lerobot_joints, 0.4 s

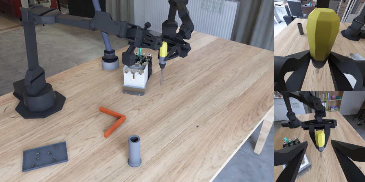R joints 28 9 86 59 64 101, 419 -106 287, 0 87 -50, 100 -1 -1, 52. L joints 44 31 69 58 48 106, 420 -53 204, -1 -87 -50, -100 0 2, 30. Camera 1019 -832 664, -59 60 -54, 72 69 -1
{"right_j1.pos": 27.7, "right_j2.pos": 9.0, "right_j3.pos": 86.0, "right_j4.pos": 59.0, "right_j5.pos": 63.5, "right_j6.pos": 100.9, "right_grip.pos": 79, "left_j1.pos": 43.8, "left_j2.pos": 30.7, "left_j3.pos": 68.8, "left_j4.pos": 58.2, "left_j5.pos": 47.8, "left_j6.pos": 106.1, "left_grip.pos": 46}

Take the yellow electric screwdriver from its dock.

{"right_j1.pos": 27.5, "right_j2.pos": 8.8, "right_j3.pos": 86.2, "right_j4.pos": 58.9, "right_j5.pos": 63.8, "right_j6.pos": 100.9, "right_grip.pos": 79, "left_j1.pos": 43.9, "left_j2.pos": 30.8, "left_j3.pos": 68.9, "left_j4.pos": 58.2, "left_j5.pos": 47.8, "left_j6.pos": 106.1, "left_grip.pos": 31}
